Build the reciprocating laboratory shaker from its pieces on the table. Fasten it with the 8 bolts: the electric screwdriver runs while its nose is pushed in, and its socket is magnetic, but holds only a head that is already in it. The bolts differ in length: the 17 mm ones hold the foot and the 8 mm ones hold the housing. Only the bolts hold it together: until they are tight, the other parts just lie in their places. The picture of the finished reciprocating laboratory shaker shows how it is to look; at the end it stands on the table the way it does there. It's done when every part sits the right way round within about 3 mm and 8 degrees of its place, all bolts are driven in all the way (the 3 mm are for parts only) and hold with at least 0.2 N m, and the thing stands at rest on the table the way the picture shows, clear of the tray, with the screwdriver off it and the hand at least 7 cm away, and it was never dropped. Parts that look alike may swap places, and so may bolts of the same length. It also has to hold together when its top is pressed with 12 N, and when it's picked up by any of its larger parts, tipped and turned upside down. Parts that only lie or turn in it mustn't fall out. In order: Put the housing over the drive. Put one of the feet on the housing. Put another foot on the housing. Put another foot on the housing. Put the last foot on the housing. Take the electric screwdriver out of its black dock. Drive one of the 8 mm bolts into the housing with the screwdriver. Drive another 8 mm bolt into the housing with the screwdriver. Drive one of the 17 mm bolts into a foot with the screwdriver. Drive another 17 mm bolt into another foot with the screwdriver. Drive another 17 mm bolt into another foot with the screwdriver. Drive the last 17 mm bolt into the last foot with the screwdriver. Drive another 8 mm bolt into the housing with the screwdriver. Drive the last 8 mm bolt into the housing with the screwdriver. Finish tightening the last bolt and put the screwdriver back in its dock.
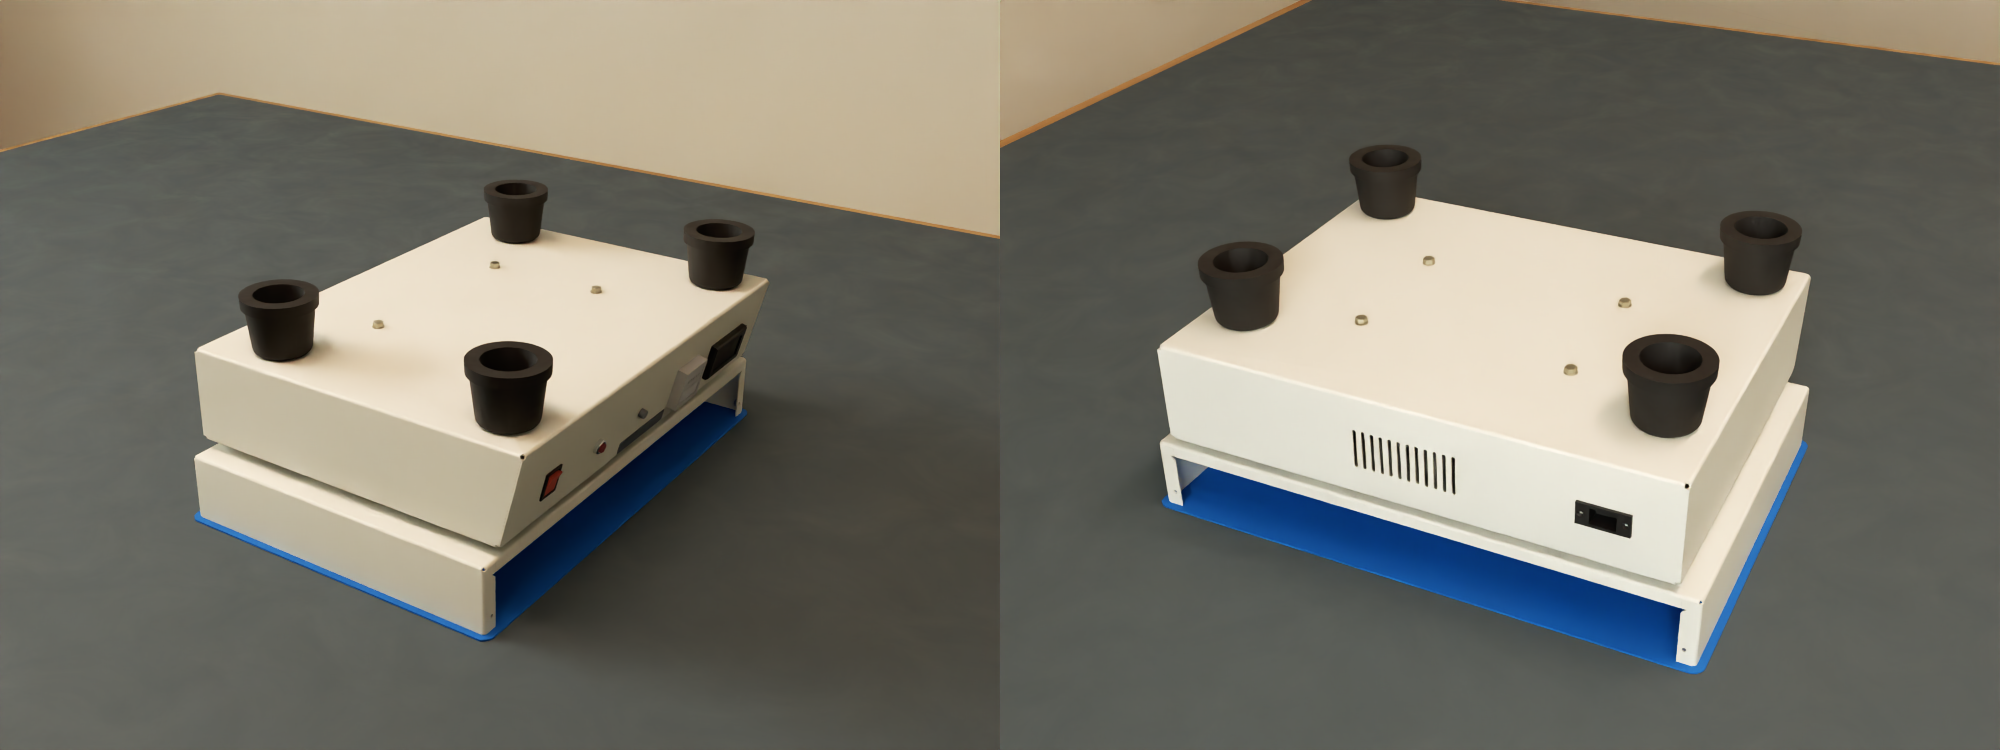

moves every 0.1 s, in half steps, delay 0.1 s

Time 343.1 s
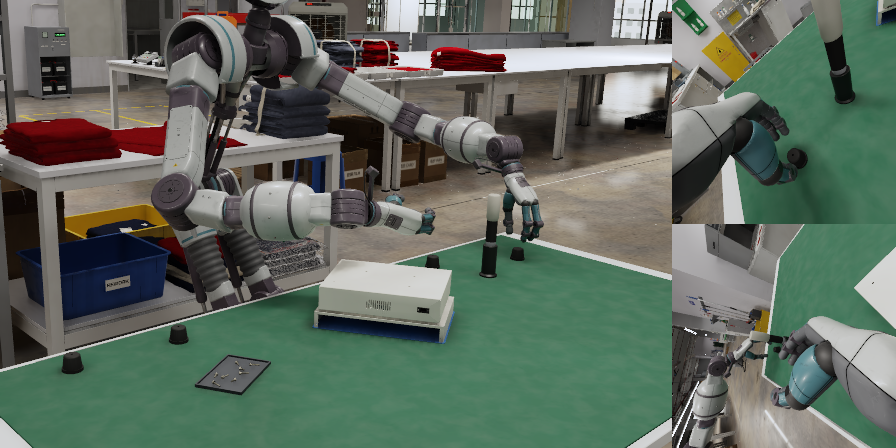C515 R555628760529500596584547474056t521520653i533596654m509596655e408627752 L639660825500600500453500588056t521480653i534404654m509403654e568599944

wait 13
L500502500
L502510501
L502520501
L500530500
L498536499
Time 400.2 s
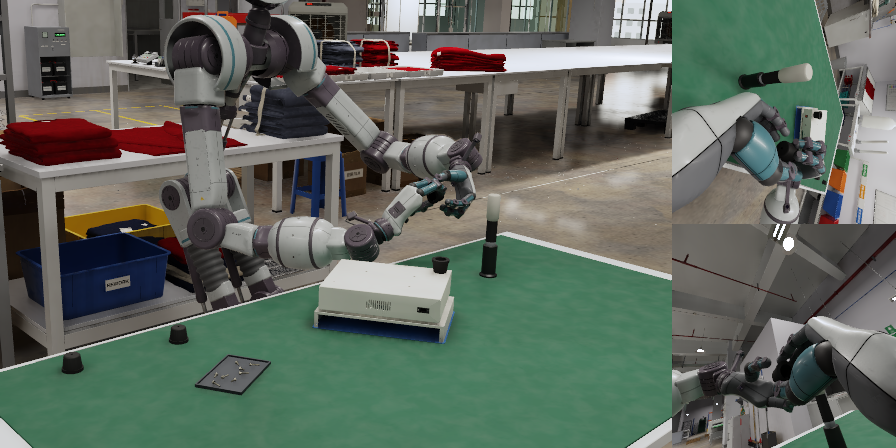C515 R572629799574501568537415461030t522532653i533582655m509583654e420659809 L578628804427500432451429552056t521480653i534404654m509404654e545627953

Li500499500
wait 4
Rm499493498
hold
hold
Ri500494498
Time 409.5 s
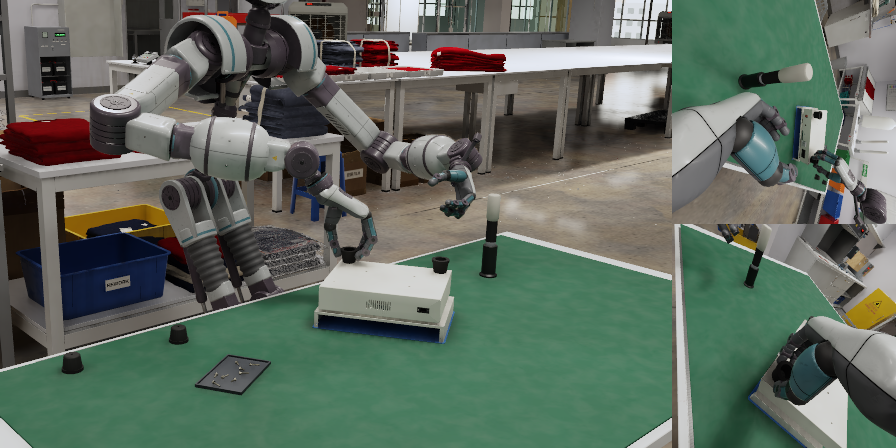C515 R514648726500600500600500497030t521532653i534582654m508583654e376575727 L578628804427500432451429552056t521480653i534404654m509404654e545627953

R498502499t500499500i500501500m500501500
hold
R500502500t500499500i500501500m500501500
Rt500499500i500501500m500501500
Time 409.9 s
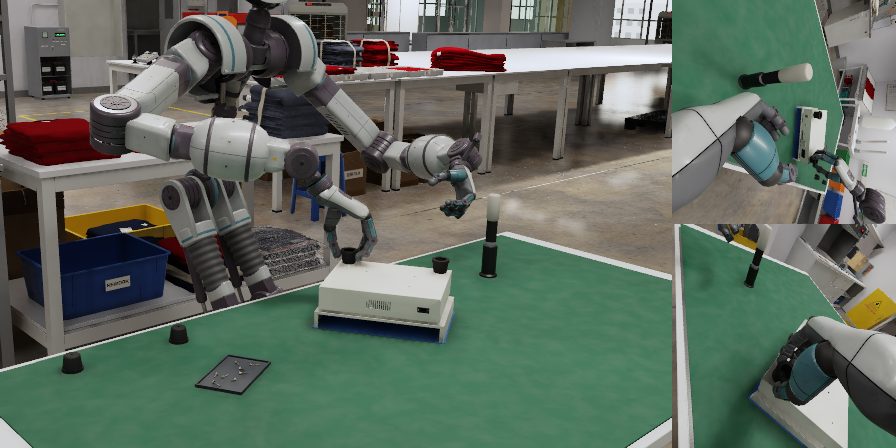C515 R514648726500600500600500497033t521531653i534583654m509584655e376575727 L578628804427500432451429552056t521480653i534404654m509404654e545627953

Rt500496500i500504500m500504500
Rt500493500i500508500m500508500
Rt500490500i500511500m500511500
hold
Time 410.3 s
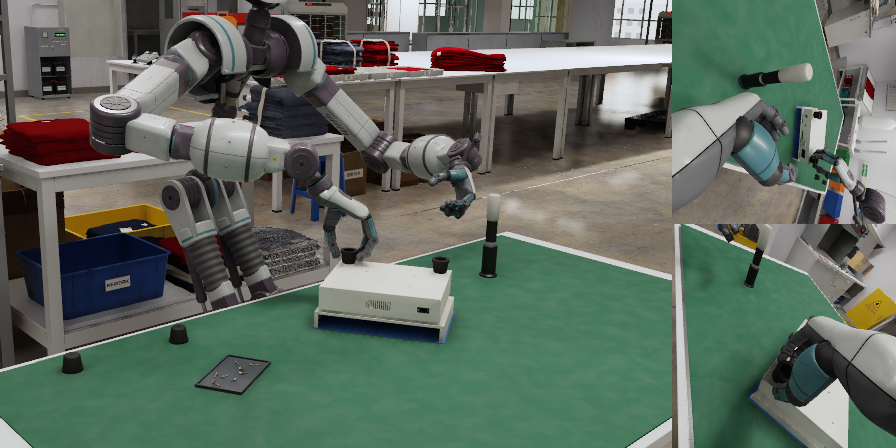C515 R514648726500600500600500497047t521524653i534591654m509592655e376575727 L578628804427500432451429552056t521480653i534404654m509404654e545627953

hold
hold
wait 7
R500498500
R500492500
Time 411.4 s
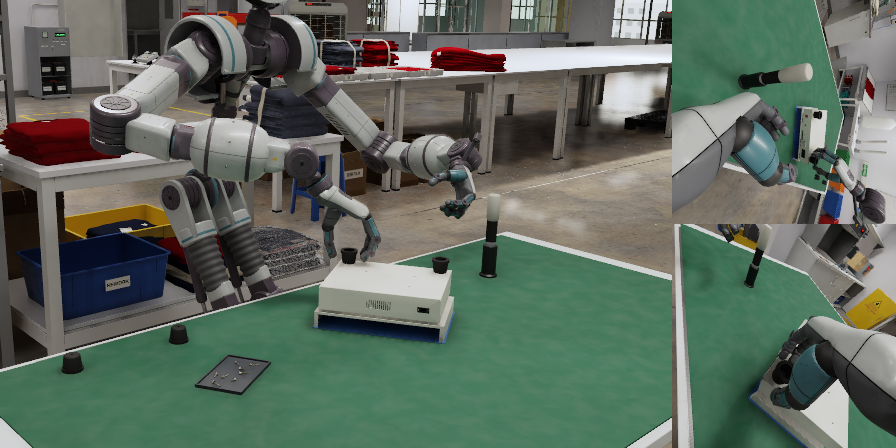C515 R514648726500600500600500497056t521520653i534596654m509597655e376575727 L578628804427500432451429552056t521480653i534404654m509404654e545627953

R500480500
R499466502
R499454502
R500450500
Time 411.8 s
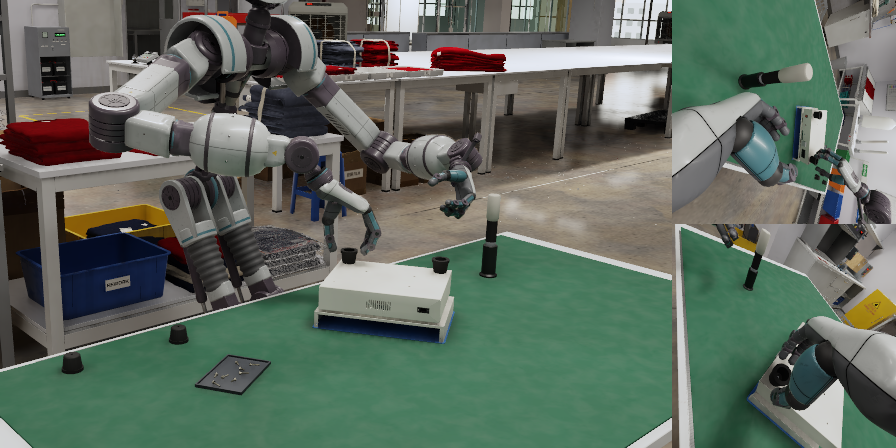C515 R514642726500600500600500497056t521520653i534596654m509597655e375573727 L578628804427500432452429552056t521480653i534404654m509404654e545627953

R500456500
R499470497
R499486497
R500496500
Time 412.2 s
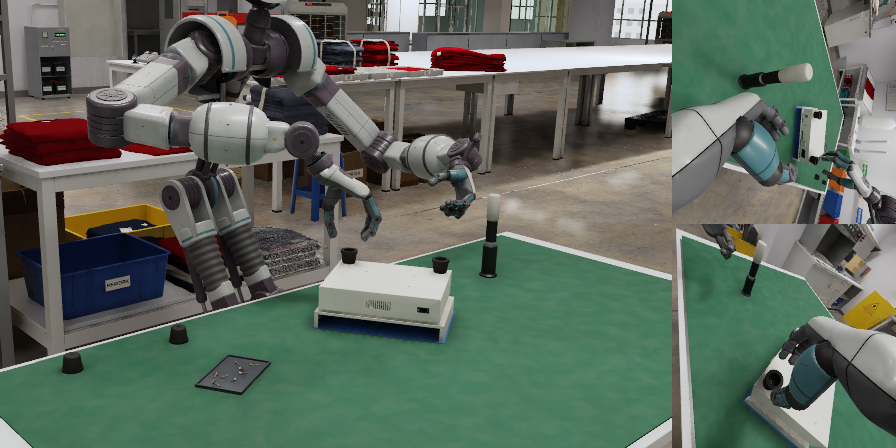C515 R514635726500600500600500497056t521520653i534596654m509597655e375571726 L578628804427500432452429552056t521480653i534404654m509404654e545627953

hold
hold
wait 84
B501498497
B502494490
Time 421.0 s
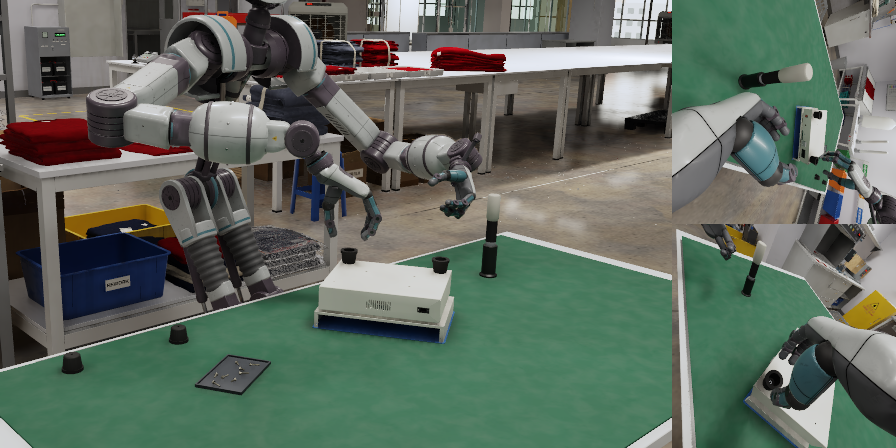C515 R514635726500600500600500497056t521520653i534596654m509597655e374571726 L578628804427500432452429552056t521480653i534404654m509404654e545627953

B504488481
B506482472
B508476464
B510471456
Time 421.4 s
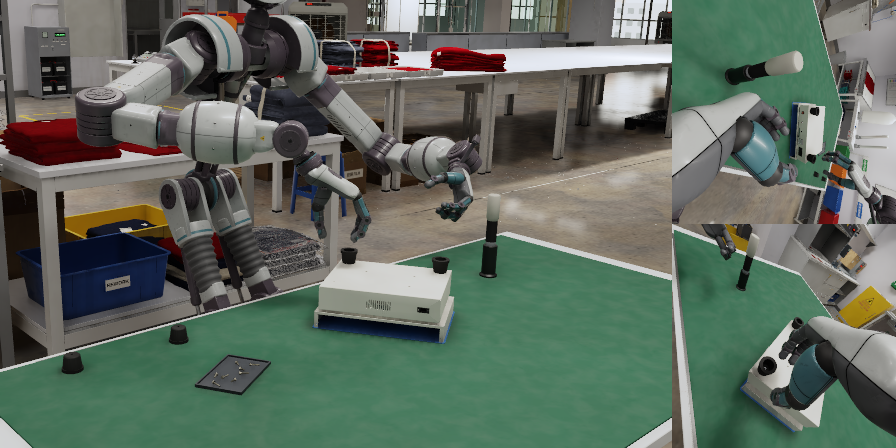C515 R503635716500600500600500491056t521520653i534596654m509597655e361571724 L572628790423500436455429554056t521480653i534404654m509404654e548627937

B511467450
B512464446
B512462443
B512461441
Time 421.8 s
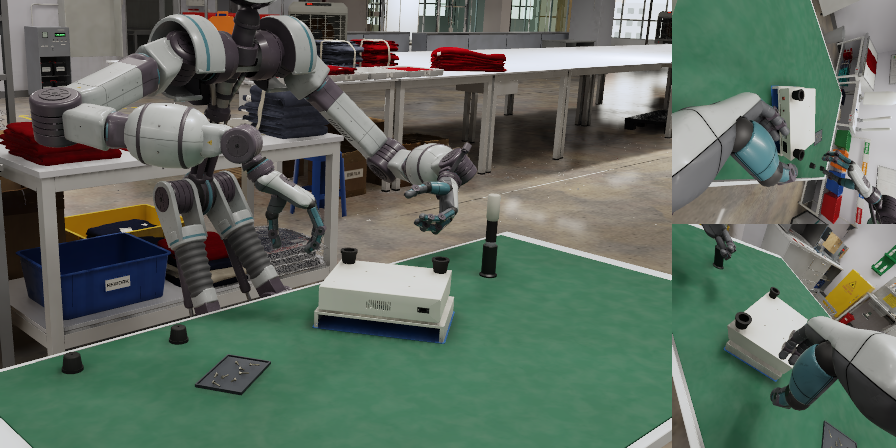C515 R473635692500600500597500477056t521520653i534596654m509597655e333571720 L552629755415500448463429560056t521480653i534404654m509404654e550627903

R498500499 B512461440
B512462442
B511465445
B510468450
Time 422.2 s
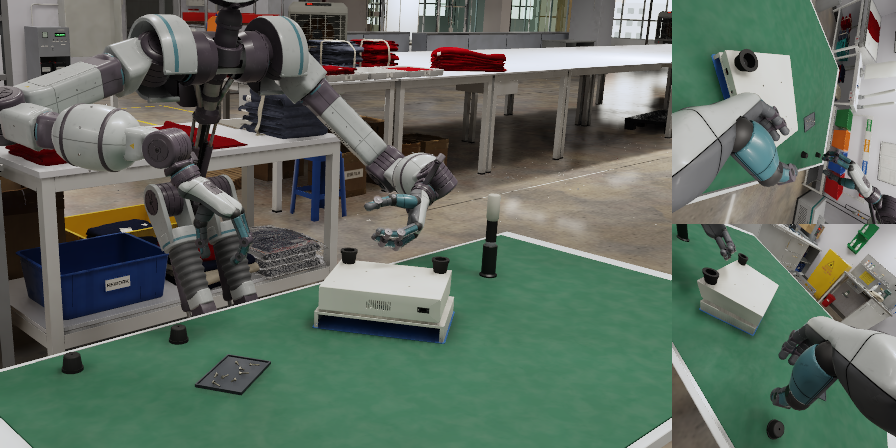C515 R430635668500600500591500459056t521520653i534596654m509597655e302571722 L519629716406500465475429566056t521480653i534404654m509404654e546627867

B509471456
B508475463
B507481470
B505487479
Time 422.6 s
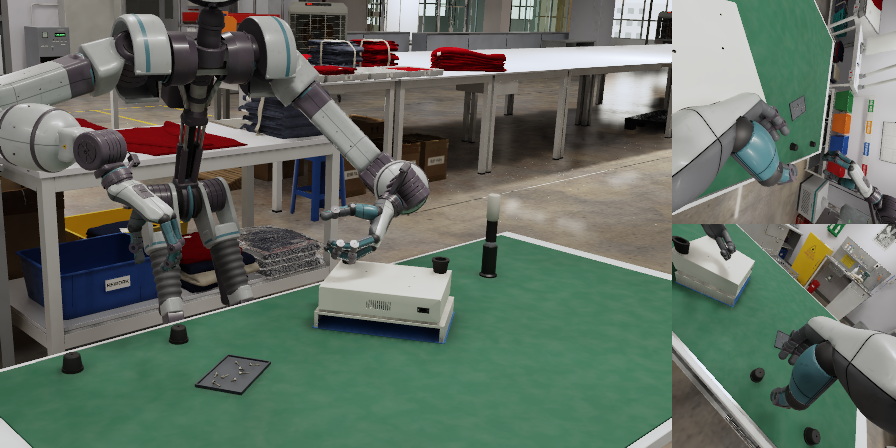C515 R405635659500600500587500450056t521520653i534596654m509597655e281571726 L498628698403500474482429568056t521480653i534404654m509404654e539627843

B503493489
hold
hold
hold
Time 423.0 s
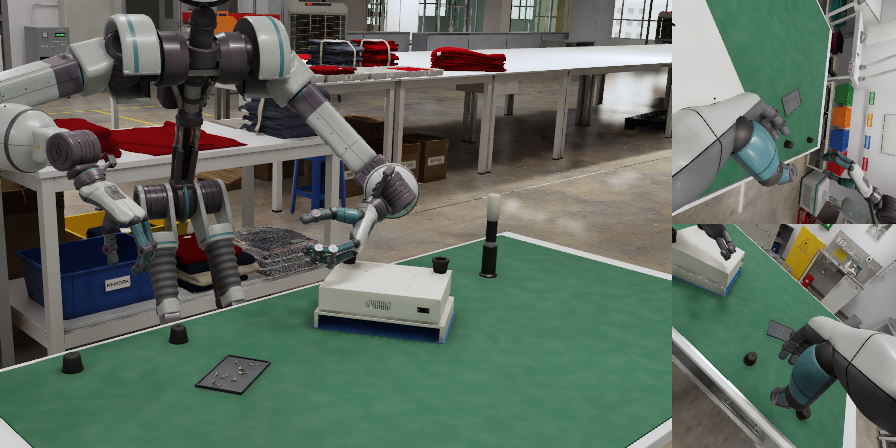C515 R398635657500600500585500448056t521520653i534596654m509597655e277571727 L493628693403500477484429569056t521480653i534404654m509404654e538627839

hold
hold
hold
hold
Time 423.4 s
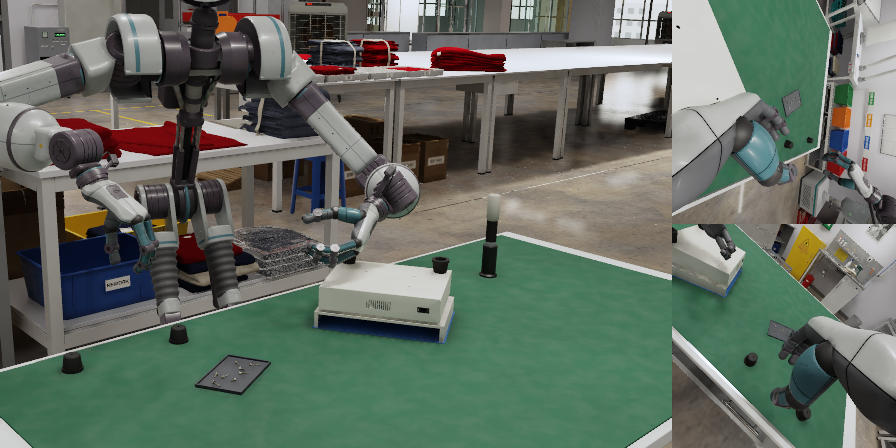C515 R398635657500600500585500448056t521520653i534596654m509597655e278571727 L493628693403500477483429569056t521480653i534404654m509404654e538627839

hold
hold
hold
hold
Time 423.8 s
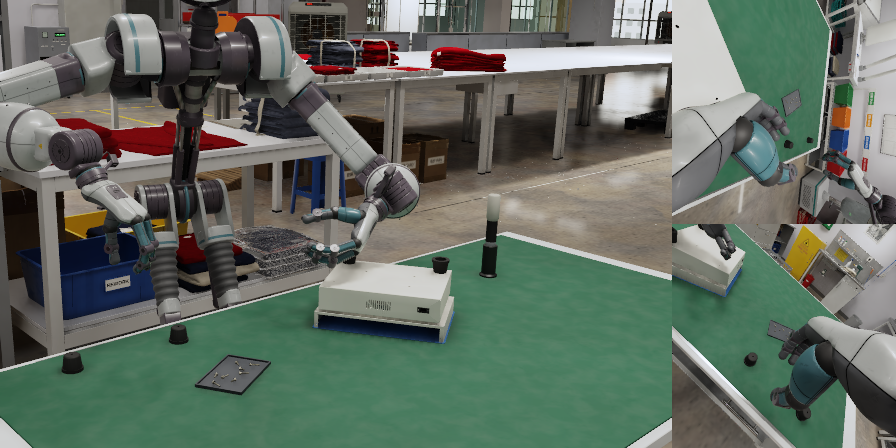C515 R398635657500600500585500448056t521520653i534596654m509597655e278571727 L493628693403500477484429569056t521480653i534404654m509404654e538627839

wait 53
R502502501 L504500501
R508510501 L511500504
R518520502 L520502505
R531532502 L528502503498500499500
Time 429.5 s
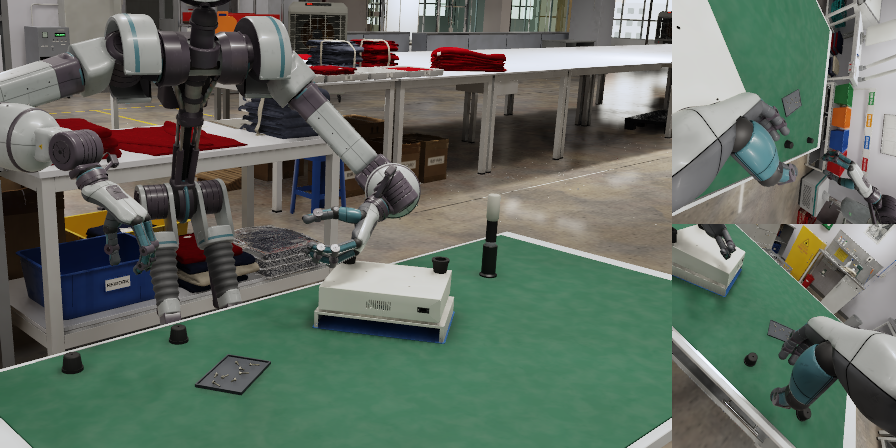C515 R399636657500600500585500448056t521520653i534596654m509597655e279572726 L494628693403500477484429569056t521480653i534404654m509404654e539627839

R544542502 L527500501494500498500
R552552503 L510500491491500497500
R558558505 L480502478484500497500
R558562505 L445500464476500496500
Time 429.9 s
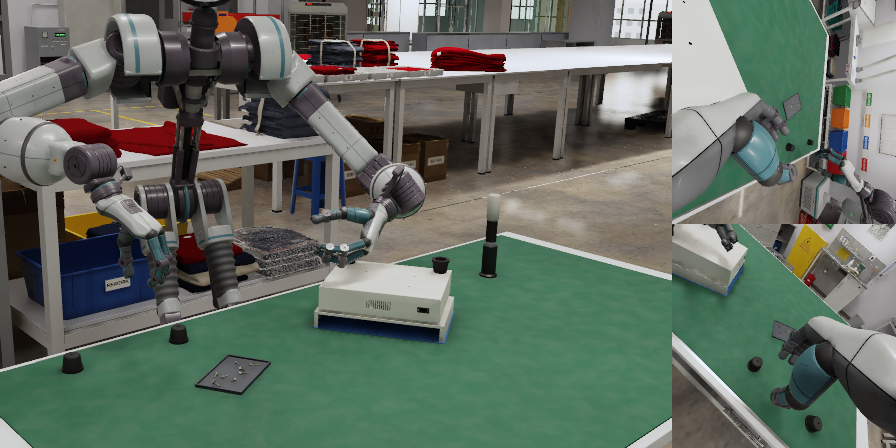C515 R410647658500600501585501448056t521520653i534596654m509597655e286581723 L497629692403500477482434573056t521480653i534404654m509404654e537628839

R555560506 L424500457472500495500
R547552505 L421498459475498494500
R539542505 L433500467479498495500
R530528504 L451500477484498497500
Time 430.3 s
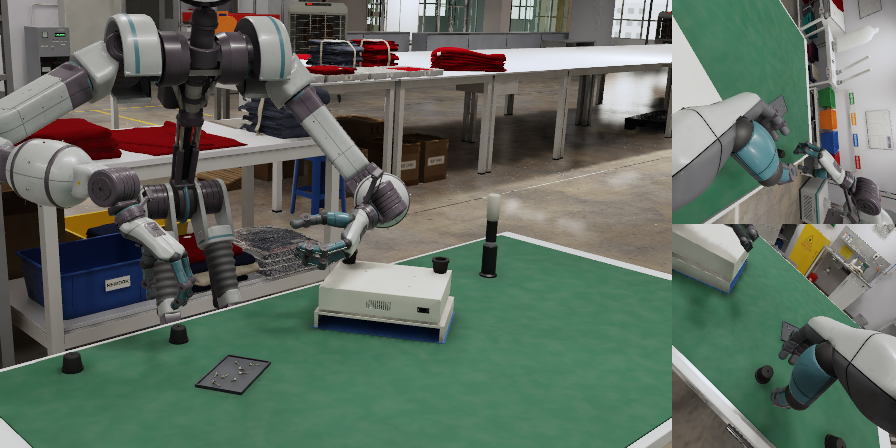C515 R419657659500600501585501448056t521520653i534596654m509597655e295591721 L483628684403501477480448583056t521480653i534404654m509404654e528635833

R520516503 L471500486490500499500
R508506501 L487498494
hold
hold
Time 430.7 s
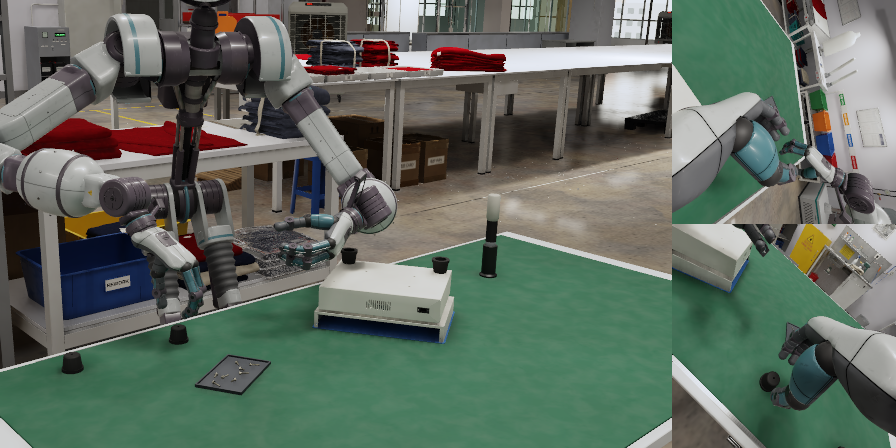C515 R422660660500600500585500448056t521520653i534596654m509597655e297593720 L478628682403500477480453586056t521480653i534404654m509404654e525636831

R500500500
hold
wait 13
R502506501
R502516501
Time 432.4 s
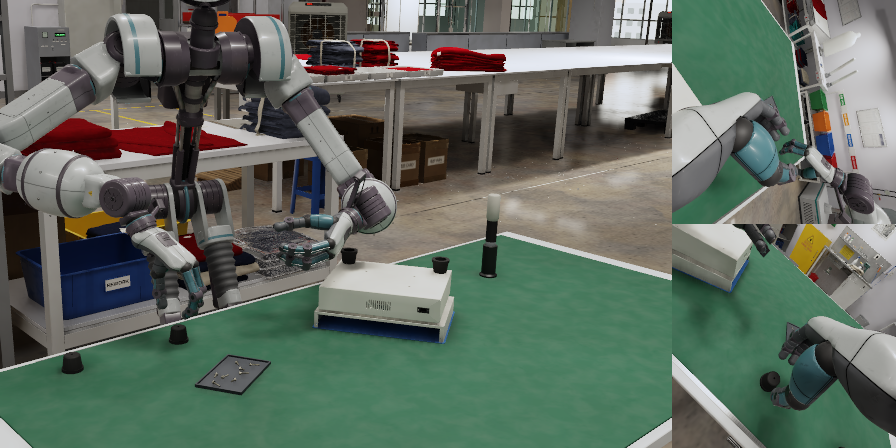C515 R422660660500600500585500448056t521520653i534596654m509597655e297593720 L478628682403500477480453586056t521480653i534404654m509404654e525636831

R502528501
R503534499
R503538499e506510500
R503538499t500502500m500499499
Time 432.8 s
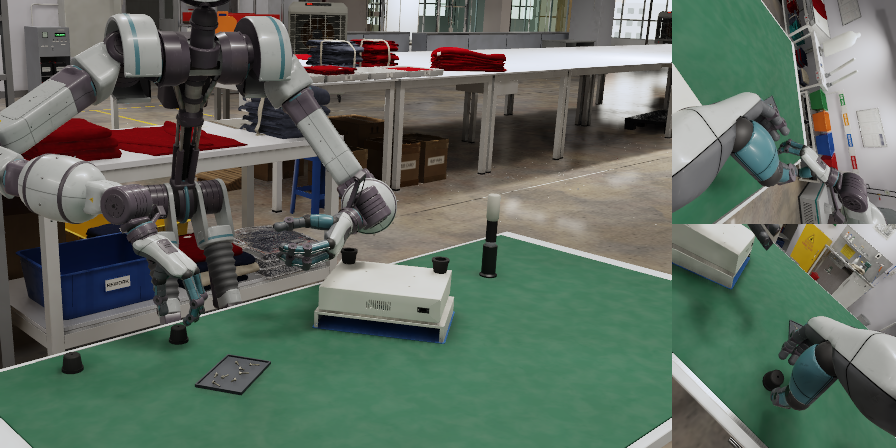C515 R423666660500600500585500448056t521520653i534596654m509597655e298595720 L478628682403500477480453586056t521480653i534404654m509404654e525636831

R500530500t500506500i500496500m500495499
R500522500m500495500
R500512500t500505500i500496500
R499506502t500504500i500496500m501496500
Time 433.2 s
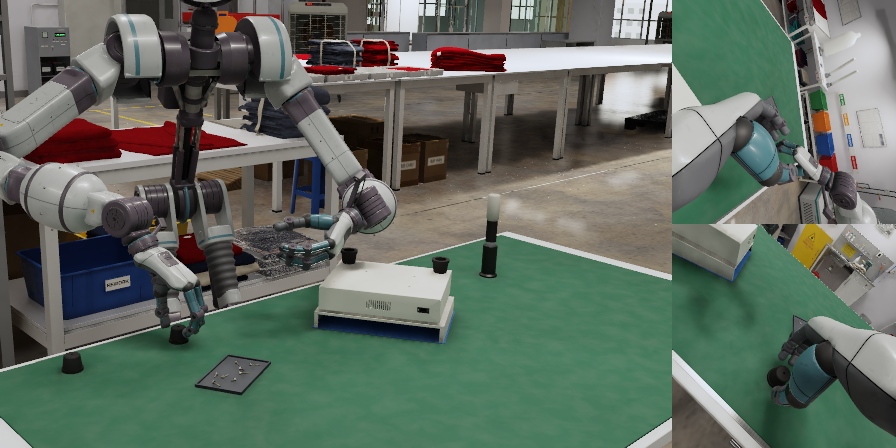C515 R423671659500600500585500448047t521525653i534592654m509592654e299597721 L478628682403500477480453586056t521480653i534404654m509404654e525637831

Ri500496500m501495500
Rt500503500m500495500
Rt500503500i500496500m500495500
Rt500504500m500495500
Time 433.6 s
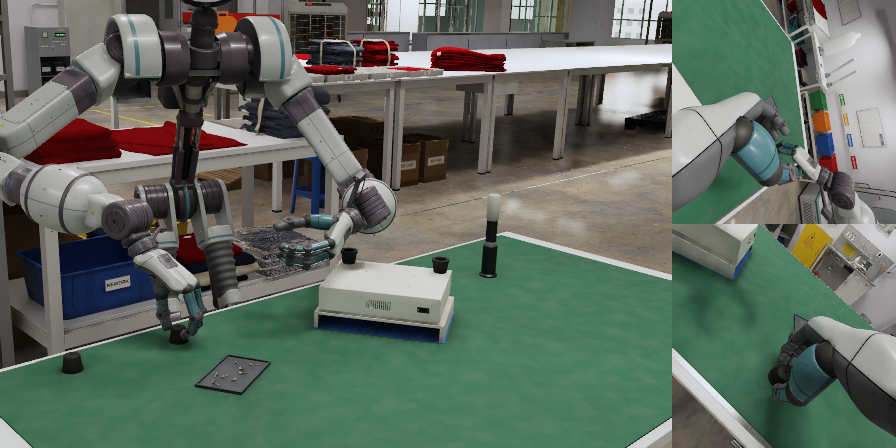C515 R423672660500600500585500448039t521528653i534588654m509587654e299597721 L478628682403500477480453586056t521480653i534404654m509404654e525637831

Rt500504500i500496500m500495500
Rt500504500i500497500m500495500
Rt500504500i500497500m500495500
Rt500504500i500497500m500499500
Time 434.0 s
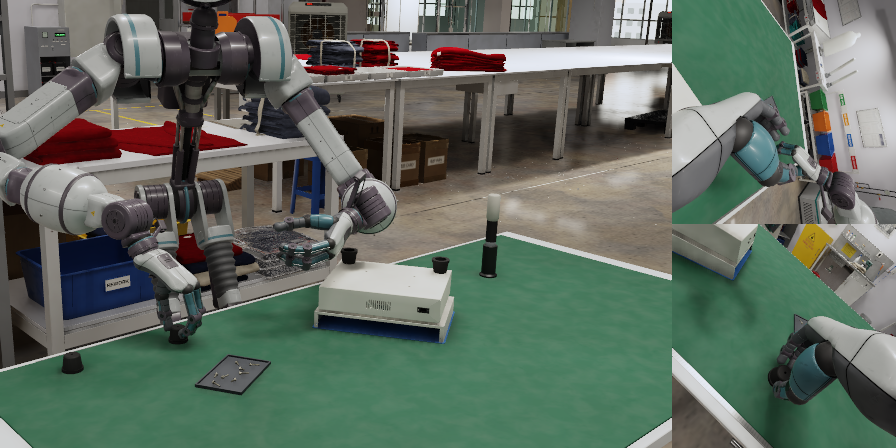C515 R423672660500600500585500448030t522532653i534584654m509581655e299597721 L478628682403500477480453586056t521480653i534404654m509404654e525637831

Rt500499500i500497501m500501500
R500502500i500497501
Ri500496500
hold
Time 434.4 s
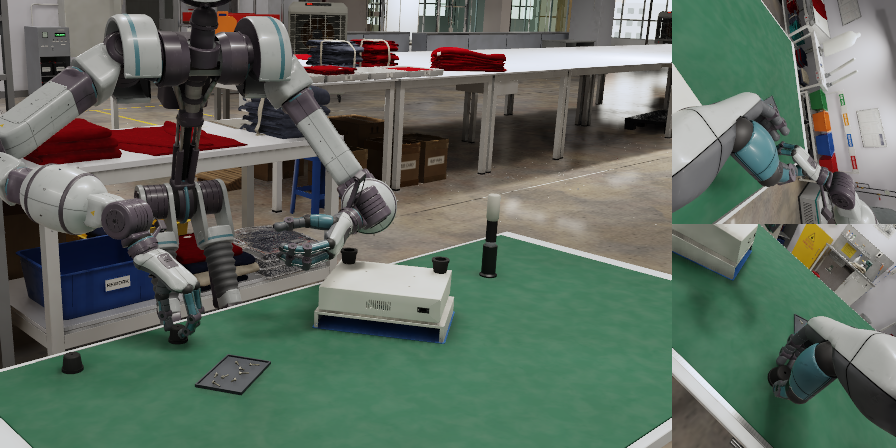C515 R423672660500600500585500448029t521532653i534580655m509582655e299597721 L478628682403500477480453586056t521480653i534404654m509404654e525637831

Rt500506499m500497499
R500500500t501512497i499495498m500495498
Rt501516496i499493498m499493497
hold
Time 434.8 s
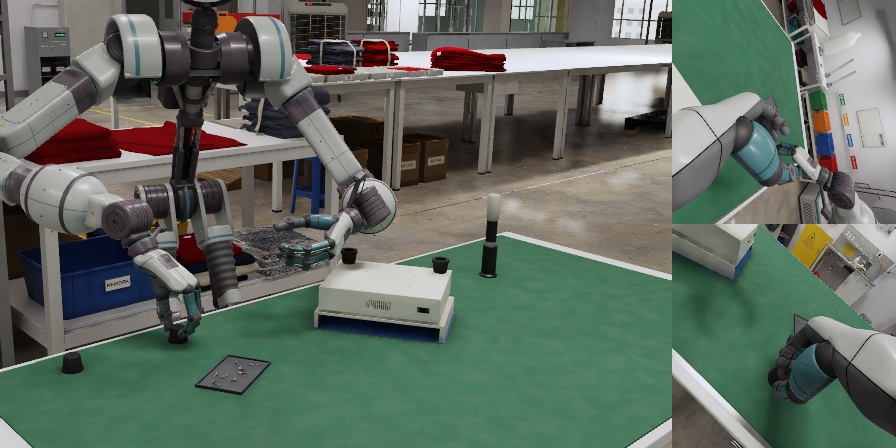C515 R423672660500600500585500448025t521534653i534579654m509580654e299597721 L478628682403500477480453586056t521480653i534404654m509404654e525637831

hold
Rt501513497m500494498
hold
hold
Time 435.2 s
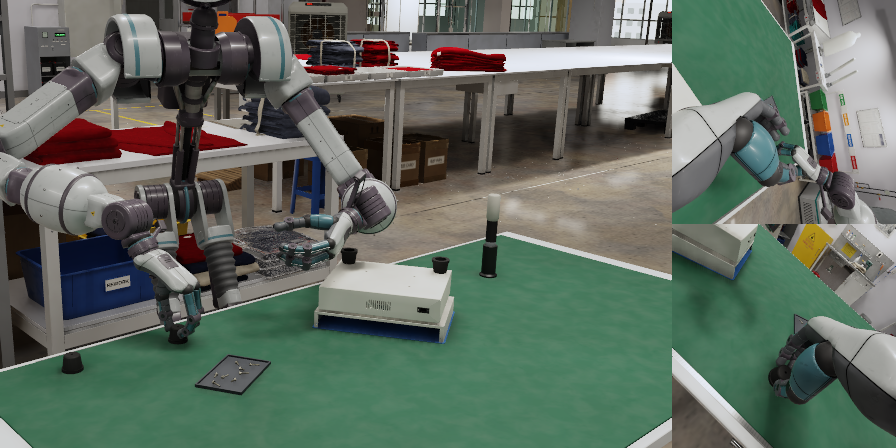C515 R423672660500600500585500448025t521534653i534579655m509580654e299597721 L478628682403500477480453586056t521480653i534404654m509404654e525637831

R500496500 L506500502
R500486500 L516498508
R503472499499500497500 L535496516
R504460499 L554494522
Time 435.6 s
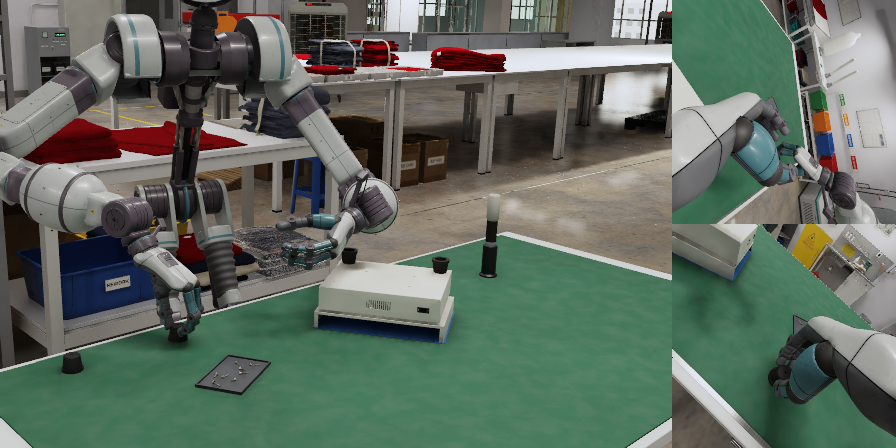C515 R423668659501600500585499448025t521534653i534579655m509580654e298596721 L482628684403500477479453586056t521480653i534404654m509404654e526636833

R506452502501498492500 L572492531
R509448505501496485500 L585492537e535480535
R512454508499494477500 L590492541
R519464513500492470500 L592490542
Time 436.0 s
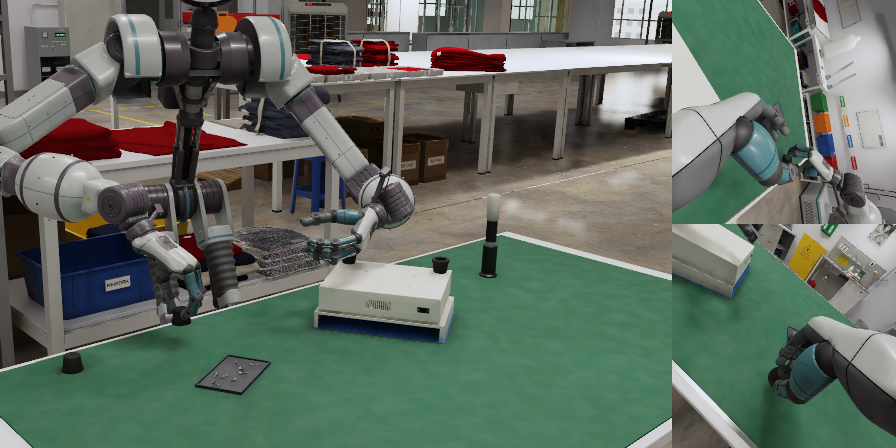C515 R425659660510600500586491450025t521534653i534579655m509580654e295593721 L497626690403500477479453586056t521480653i534404654m509404654e533633839

R524472517499490466500 L591492543
R525474515498490461500 L592490542
R526478517501490460500 L588490538
R526478515501490460500 L578492533
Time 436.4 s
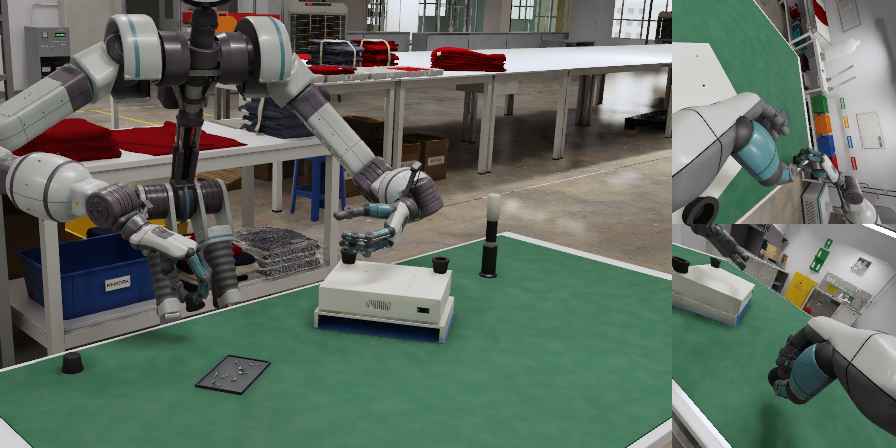C515 R431653664534594501585469456025t521534653i534579655m509580654e290593725 L516624699403500477479453586056t521480653i534404654m509404654e538629846

R527478513499490460500 L563494526
R525478513499492460500 L542494519
R525478513499492460500 L524494510
R525478513499490460500t502513497
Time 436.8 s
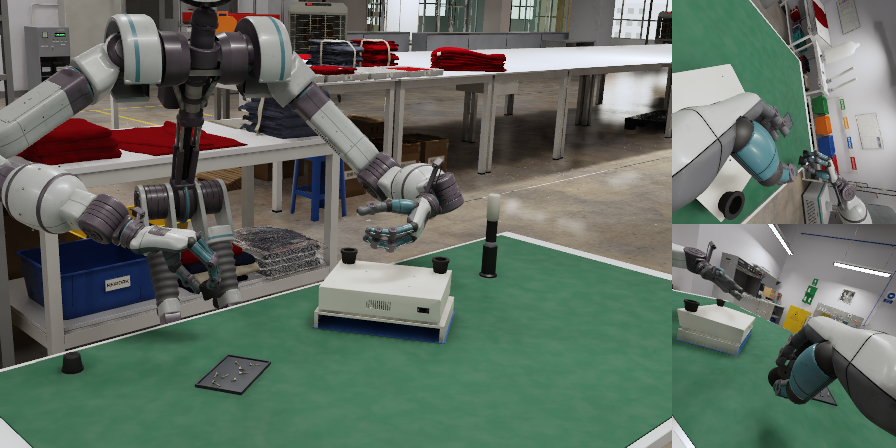C515 R438648667558581503576447462025t521534653i534579655m509580654e290602731 L526623703403500477479453586056t521480653i534404654m509404654e540627849

R527478513499490460500i498493498
R527480513499490460500
R529480514499490460500
R527482513499490460500
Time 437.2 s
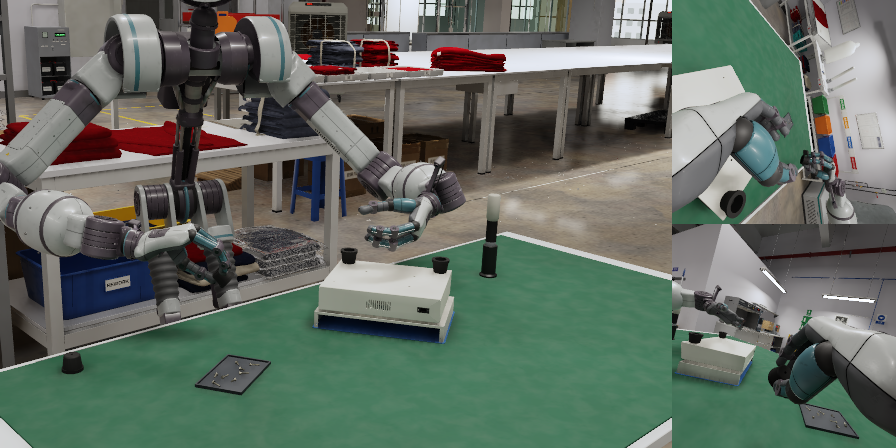C515 R444642670578562508561428467025t522534653i533579655m509580654e301626745 L526623703403500477479453586056t521480653i534404654m509404654e540627848

R529480514499490460500t501513497e582586551
R531480515498490461500
R532480513500490462500
R532482513501490460500
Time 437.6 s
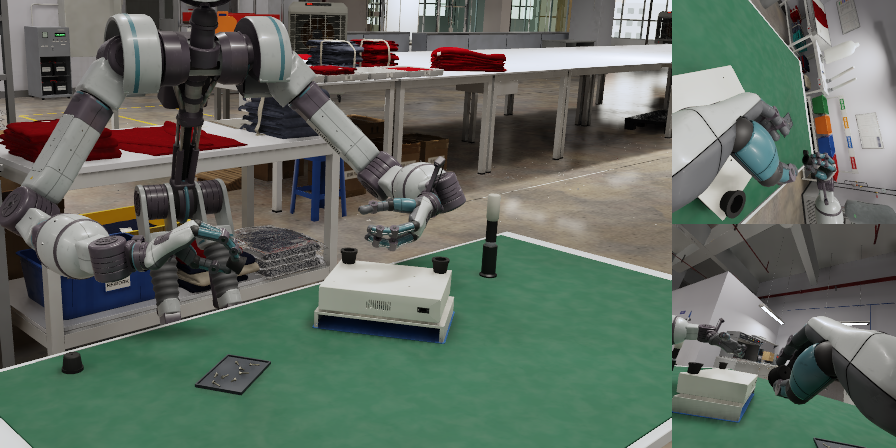C515 R450637673591540513542414471024t521534653i533579655m509580654e317641754 L526623703403500477479453586056t521480653i534404654m509404654e540627848

R532480513499490460500e605556533
R532478513498490461500e615552535
R532480513500490464500e614544530
R530484512501490466500e609534526
